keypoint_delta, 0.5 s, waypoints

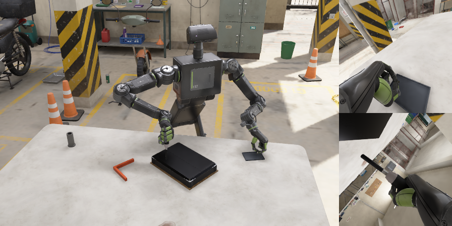R -65 914 1414, -59 -1 -81, 81 0 -59, 0, tips 35 63 103, 20 37 69, 5 34 70, -9 31 64, -22 32 60. L 511 1124 1593, -10 95 -29, -82 8 56, 0, tips 18 -39 106, 20 -51 108, 7 -45 63, -10 -43 56, -22 -42 51. Base. Camera 1147, 0 47 88, 100 1 0

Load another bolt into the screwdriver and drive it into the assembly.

R575492490510563503510559503t500502499i499508488m500512490r499511485l501509492 L487494474456490503459493492t503481488i503517488m500500501r500500500l500500501 B500500500
